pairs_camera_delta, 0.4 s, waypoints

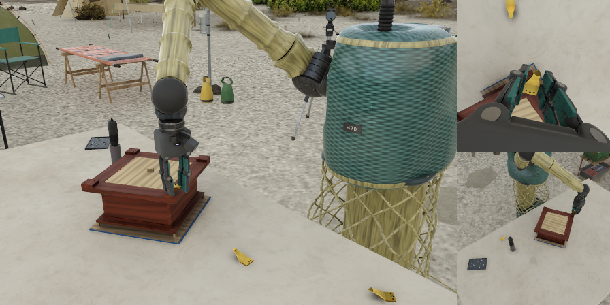R -135 81 1080, 2 93 37, -87 19 -45, 28. Base. Camera 661, -1 -93 -37

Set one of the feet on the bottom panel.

position x=+0 y=+1 z=+2 rotation rx=+0.0 ry=-0.2 rz=+0.2 grip=-8 | base forward=+0 left=+0 turn_left=+0.0
